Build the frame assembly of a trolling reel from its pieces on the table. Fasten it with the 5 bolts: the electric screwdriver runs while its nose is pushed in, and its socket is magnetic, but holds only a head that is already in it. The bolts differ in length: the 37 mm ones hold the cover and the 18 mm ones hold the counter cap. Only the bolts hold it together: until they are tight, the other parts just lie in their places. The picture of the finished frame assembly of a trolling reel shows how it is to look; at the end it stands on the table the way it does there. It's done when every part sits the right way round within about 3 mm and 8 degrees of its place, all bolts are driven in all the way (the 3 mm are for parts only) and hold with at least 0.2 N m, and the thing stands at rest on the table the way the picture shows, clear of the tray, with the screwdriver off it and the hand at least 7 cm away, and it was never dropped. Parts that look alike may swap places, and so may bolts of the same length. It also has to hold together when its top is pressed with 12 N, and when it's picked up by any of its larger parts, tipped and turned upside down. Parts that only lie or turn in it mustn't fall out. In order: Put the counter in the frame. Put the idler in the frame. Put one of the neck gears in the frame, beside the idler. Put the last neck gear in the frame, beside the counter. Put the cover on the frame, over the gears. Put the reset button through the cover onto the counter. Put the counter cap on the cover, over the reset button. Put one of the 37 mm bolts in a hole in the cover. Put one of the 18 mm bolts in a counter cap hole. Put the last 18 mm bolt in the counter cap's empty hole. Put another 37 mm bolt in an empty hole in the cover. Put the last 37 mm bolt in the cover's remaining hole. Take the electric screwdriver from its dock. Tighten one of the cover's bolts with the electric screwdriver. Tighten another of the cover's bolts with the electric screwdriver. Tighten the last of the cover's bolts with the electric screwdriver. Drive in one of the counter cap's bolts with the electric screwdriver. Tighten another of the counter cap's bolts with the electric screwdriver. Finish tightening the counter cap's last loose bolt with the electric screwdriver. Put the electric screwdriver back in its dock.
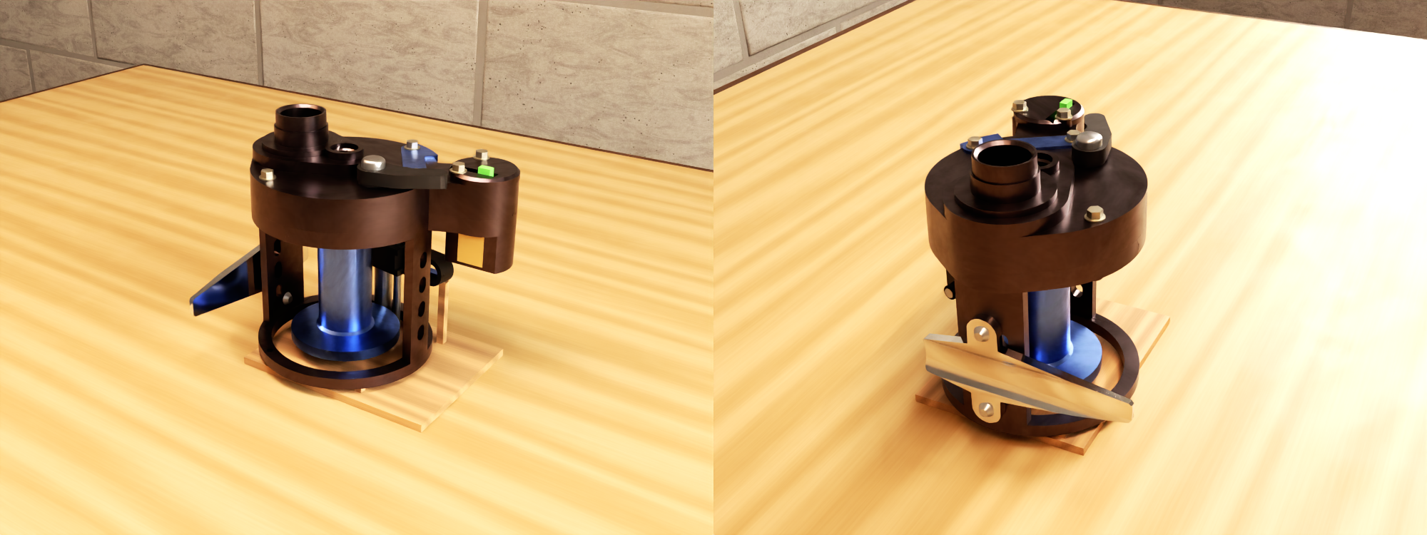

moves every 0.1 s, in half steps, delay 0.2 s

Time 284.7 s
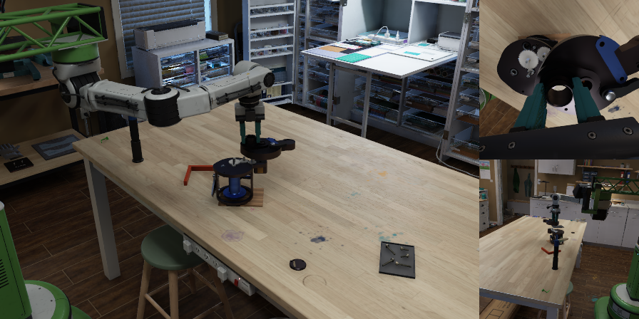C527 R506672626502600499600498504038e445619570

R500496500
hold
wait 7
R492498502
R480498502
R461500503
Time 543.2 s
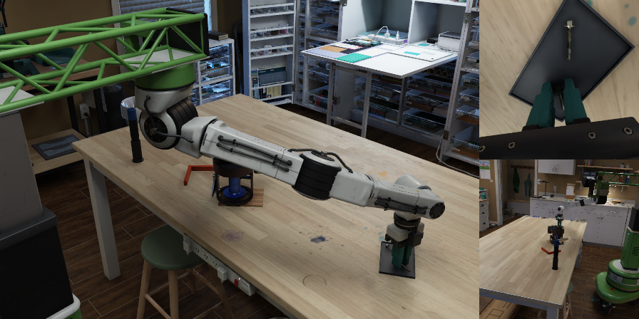C527 R609725528500600500588500548018e540634494

R500498500495520496500
R501498497493530495500
R502496499491542491500
R502494499489552488500
R502494499487558484500
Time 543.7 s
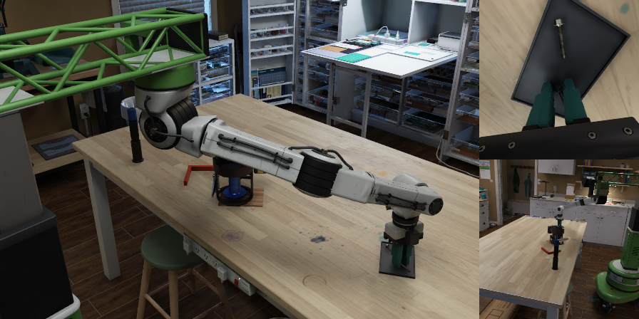C527 R609725528503600495595499532018e540633495

R500494500486562483500
R500494500487564480500
R501492497488564479504
R501492497491562475500
R500492500492562473500
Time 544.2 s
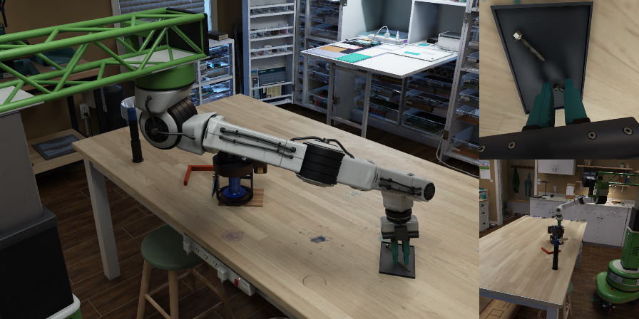C527 R609723528512597480597484480018e542628497

R502492499492562473500
R501492497493560472504
R501494497494560469497
R501492497495560466500e506498519
R501492502496558463500
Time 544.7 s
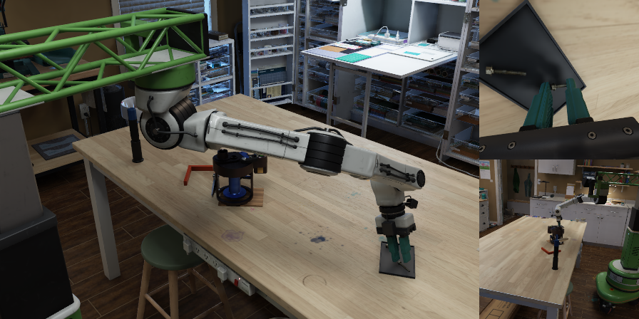C527 R609721527520592465566461435022e544624502

R500490500497556461500
R500490500498554460500
R500492500500554459500
R502490499501554456500
R500490500500552454500
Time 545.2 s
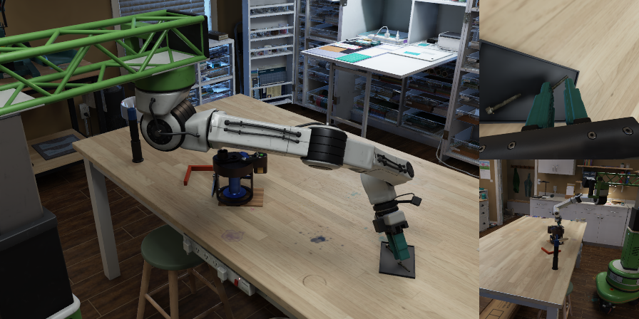C527 R610720527528582450510446416019e546623507

R499492498502550453500
R499492498503548452504
R499492498502546451500
R500490500504544450500
R500492500506540449500
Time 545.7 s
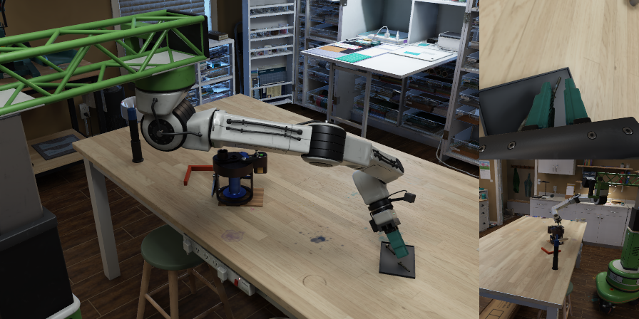C527 R610717526534570438452456424019e547624514

R499492498506538449497
R498496501504534454500
R500500500504528461500
R500504500502520471500
R500506500501512481500
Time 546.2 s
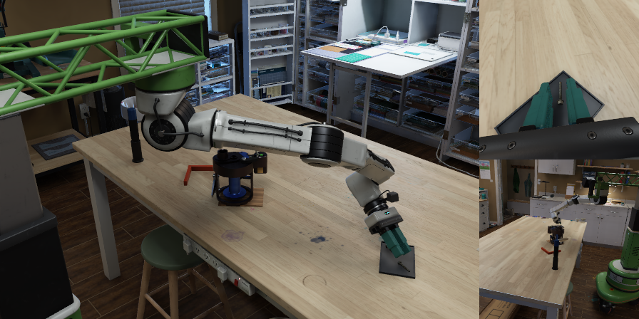C527 R610716527539557428417489446023e547628519

R500506500501506490500
hold
hold
R500498500500500500500
hold
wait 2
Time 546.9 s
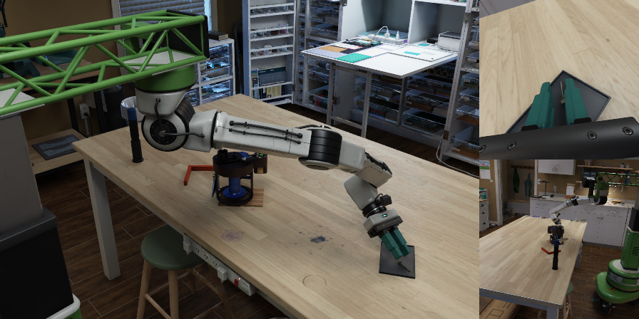C527 R610717526540553425412500453020e547631522

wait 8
R500504500
R500510500
R497518499
R496522497
R496520497
hold
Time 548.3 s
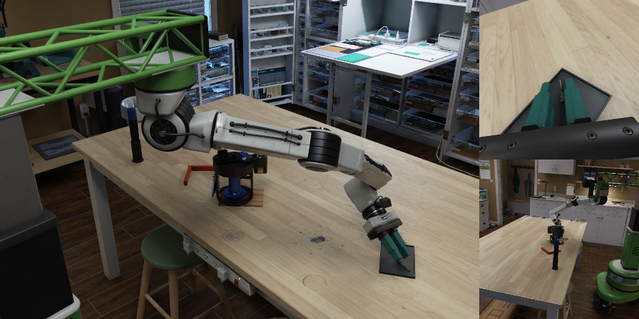C527 R610720526540553425412500453020e546632523

hold
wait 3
R500500500
R500502500
R500504500
R500504500
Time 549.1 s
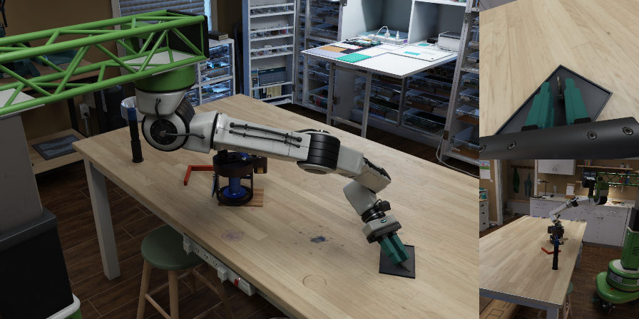C527 R609722526540553425412500453020e546634524

R500504500
R500504500
R500504500
hold
R500500500
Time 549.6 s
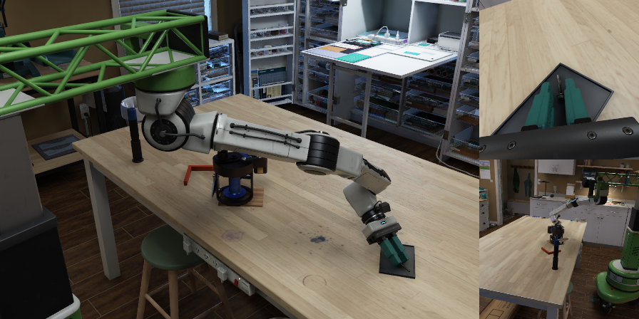C527 R609723526540553425412500453020e546635524

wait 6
R498500501500500500480
hold
R497498499
R499498498
hold
hold
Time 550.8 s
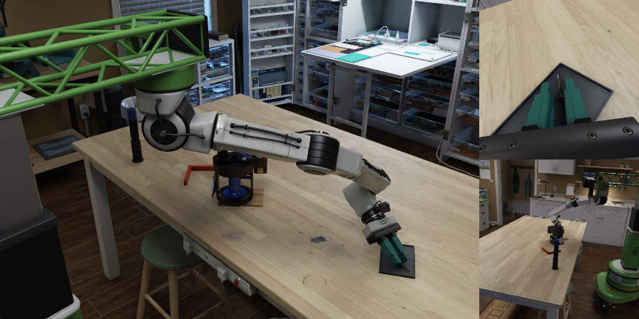C527 R609723526540553425412500453020e546635524

hold
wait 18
R500498500
R498492501
R497484504500498500500
R491474509501498502500
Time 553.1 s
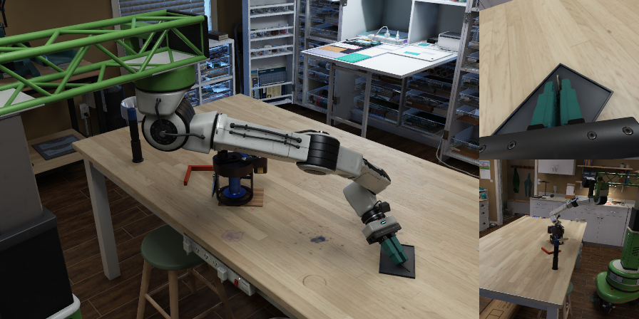C527 R609722526540553425412500453011e546635524

R483468519503498505500
R469460531506500506500
R459454541508498510500
R445454553511498512500
R436454563512496514500
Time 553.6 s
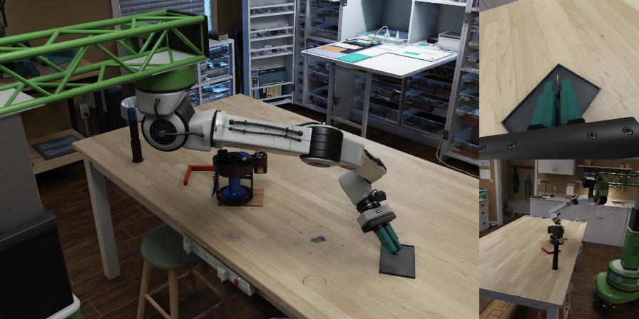C527 R604715531540557428413498451011e547628521

R432454572512496514500
R431452574513496516500
R431452574513496516500
R430452573513496516500
R428456572513496516500
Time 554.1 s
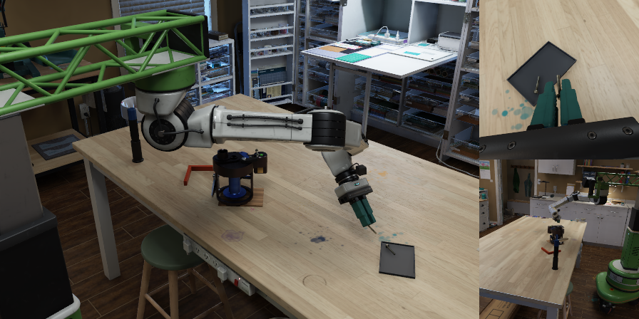C527 R588702548535569436415494447011e548617519

R425456571513494516500
R427456570513494516500
R430454571515494515500e499464523
R430454571515496515500
R429452574515494515500
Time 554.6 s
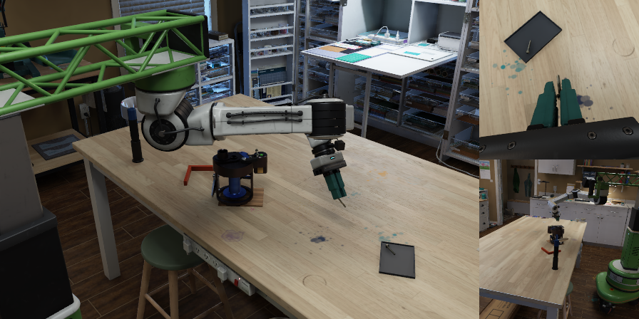C527 R569691567528580447419489442011e548611522

R430452573515494515500
R431450570515494515500e499478530
R430452571515494515500e494460538
R427454570514492513500
R426456573516492512500
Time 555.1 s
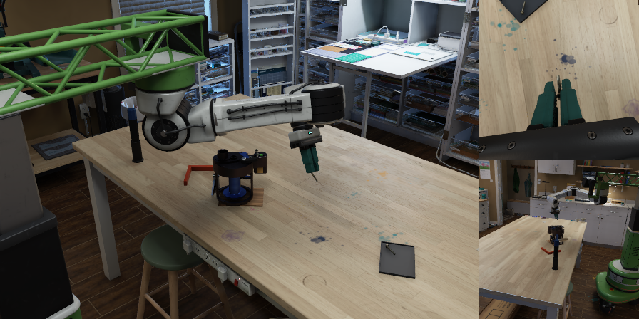C527 R551678585520589460424488436011e548604529

R429456574517494514500
R429466574517494514500
R428474576517492514500
R423482579517492514500
R421492580518492513500
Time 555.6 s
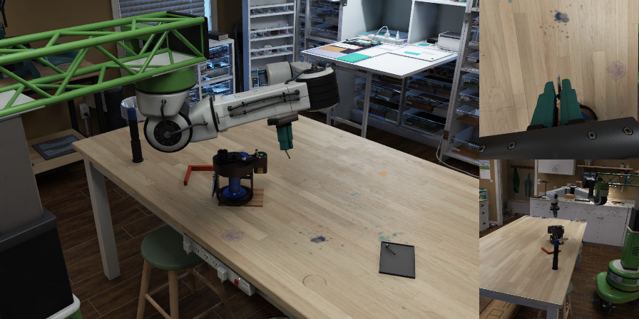C527 R532668605511596474430489429011e546599540

R422496582518490513500
R423498579518490513500
R423500579518492513500
R427506575519492510500
R436516565516494509500
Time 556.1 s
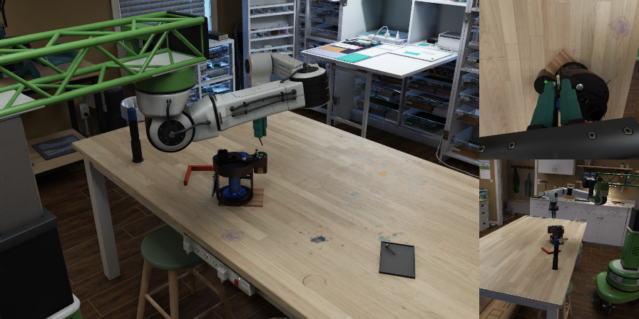C527 R512666626502599489437493422011e543602554

R447524552513494507500
R460532536510496506500
R472534524506498503500
R486532512504498503500
R493524504
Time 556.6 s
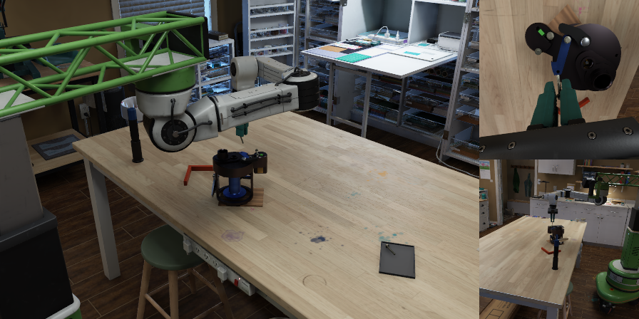C527 R498672639495600501441498419011e539608566

R500512500
hold
hold
hold
hold
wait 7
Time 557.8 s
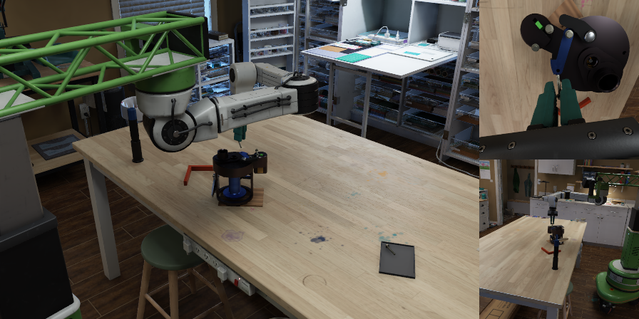C527 R497676641495600502442498418011e539611567

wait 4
R500500500
R499506498
R501510497
R501510497
R501508497
R499510498
R500510500
R500506500
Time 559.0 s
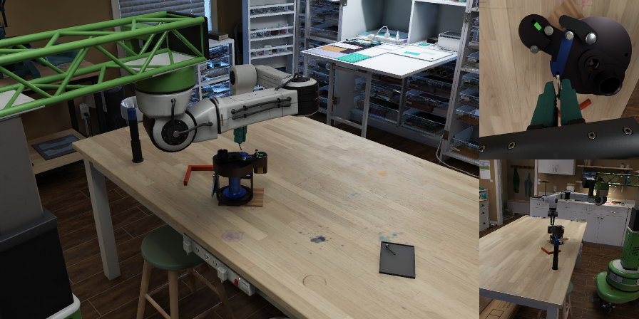C527 R497678640494600502442498418011e539612567

R502504499
R502504499
R500504500
R498504501
hold
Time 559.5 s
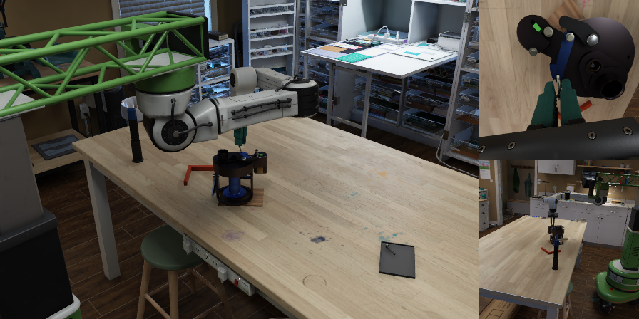C527 R497680640494600502442498418011e539613566

hold
R498500501
hold
R498500501501500502500
R500500500507500508500
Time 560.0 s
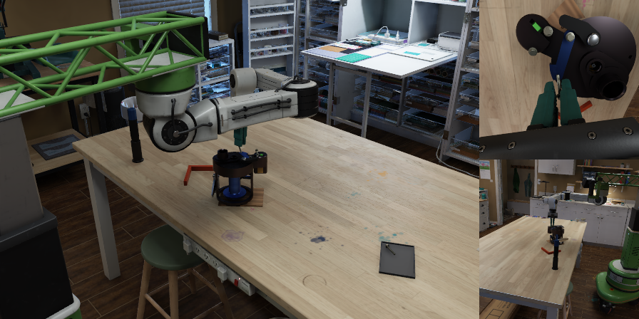C527 R497681640495600502442498418011e539614567

R502500499513500516500
R504500495513500520500
R504500495513500520500
R503500496512500518500
R504502495512500518500
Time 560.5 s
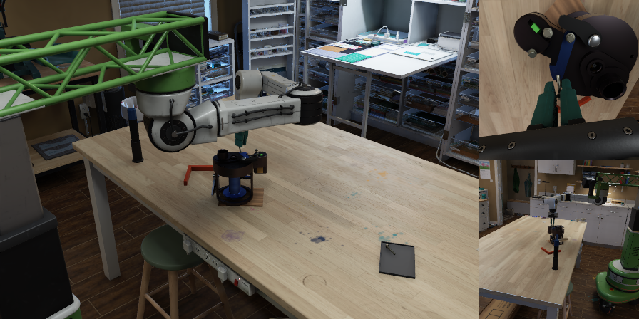C527 R497681640486599508442499418011e541618561

R504502495512500518500
R504502495512500518500
R505502497511500517500
R505502497511500517500
R504502498509500513500
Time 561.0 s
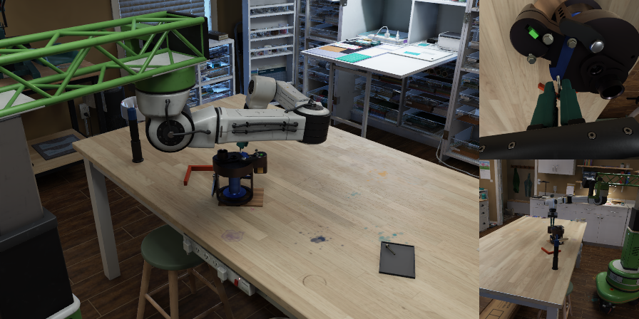C527 R498681639470593519442498418011e544627550

R501502497
R499506498
R500508500
R500510500
R499510498
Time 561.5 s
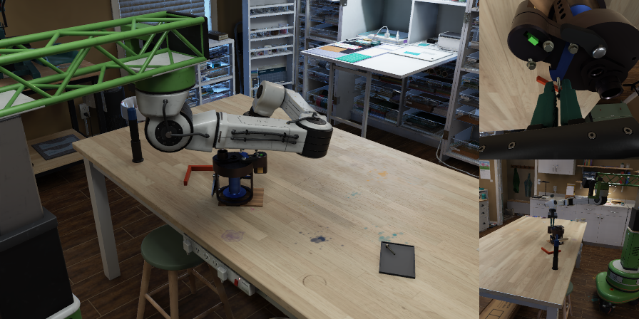C527 R499682639462589525443498418011e544633545

R499510498
R502510499
R500510500
R500508500
R500506500
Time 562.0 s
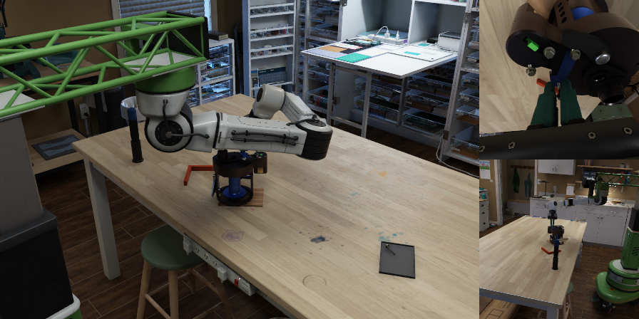C527 R499685638462589525443498418011e544634544

hold
hold
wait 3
R500500500500500500515
R500500500500500500505
hold
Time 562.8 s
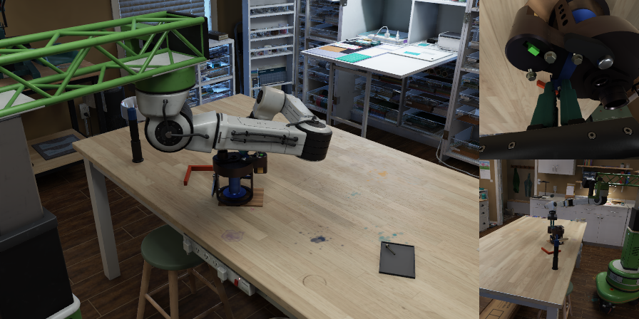C527 R499686638462589525443498418011e544635544

hold
R500496500
R502492499
R503484496
R506470494
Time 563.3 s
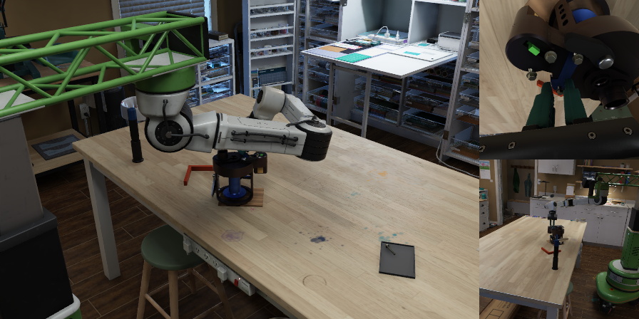C527 R499686639462589525443498418016e544635544

R508460493
R510456492
R508462493
R503478496
hold
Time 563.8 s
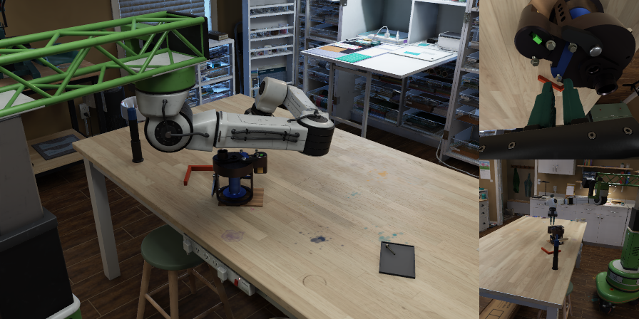C527 R501677637462589525443498418016e545630543

hold
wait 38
R504494498
R506488494500502500500
R517486486497504499500e501496486
R531486474495504498500
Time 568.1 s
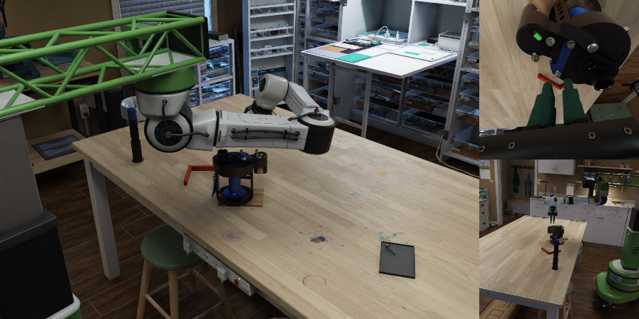C527 R502676637462589525443498418016e546629543

R546488459493506499500
R558492447492508498504
R568494437489510497500
R577498432489512497500
R582504429489512497500
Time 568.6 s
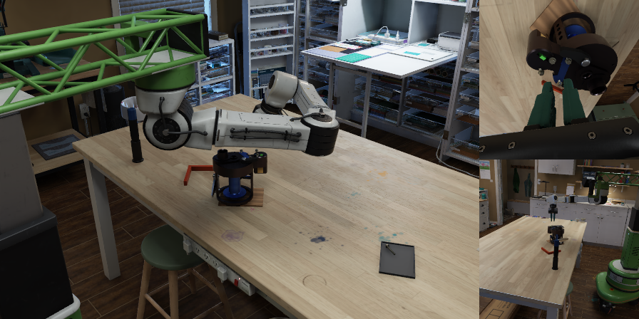C527 R511672629464591523439495421016e547626534

R581508428489512497505
R581514428487512498500e498498442
R580524426486510496497
R579532431488510495500
R577536437491512496500
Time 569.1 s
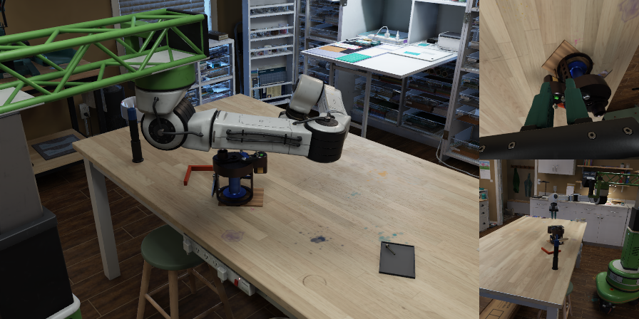C527 R532674610469593517430490429021e547623518

R575542438491512496508
R573546437488512495500
R573544437490512494500
R574544436490512494500
R574542436491512496500
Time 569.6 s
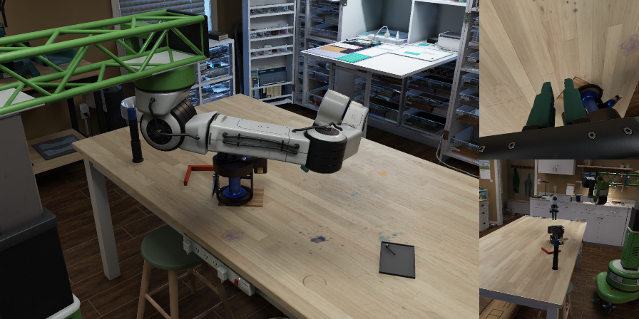C527 R552684593473596511423486438019e546624507

R573542437491512496500
R573540434490510494500
R573542430490510494500
R573542430492512493500
R572544433492512493500
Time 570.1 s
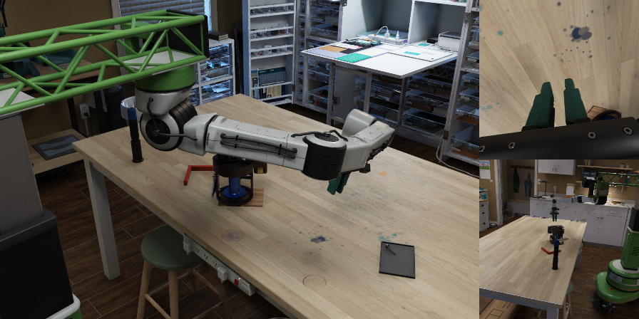C527 R571695577478597505417484447019e544626502

R574544436492512493500
R575548438492512493504
R575548441492512493500
R569546443492510493500
R561540448493510495500
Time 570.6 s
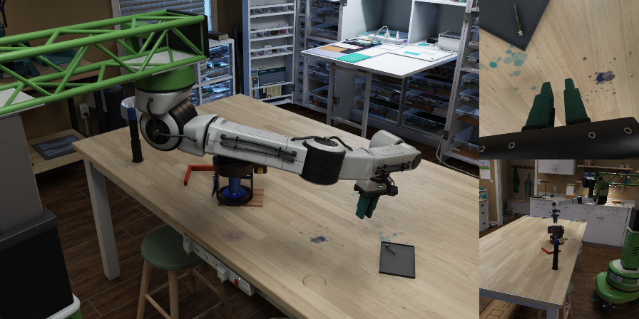C527 R590707559483598500411484458019e544629502

R549534457494508494497
R535528469495506496500
R521520479
R510512490499502498507
R505506497499500498500
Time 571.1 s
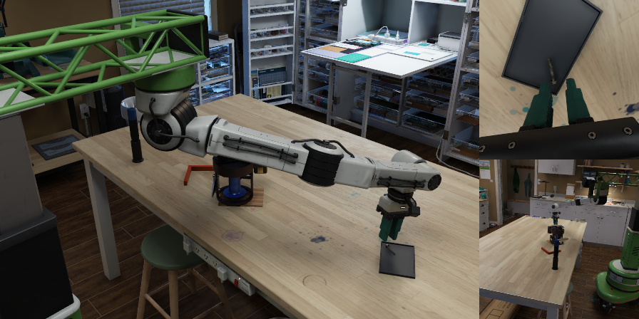C527 R605717547486599496407486466023e544634510

hold
R498500501
hold
hold
hold
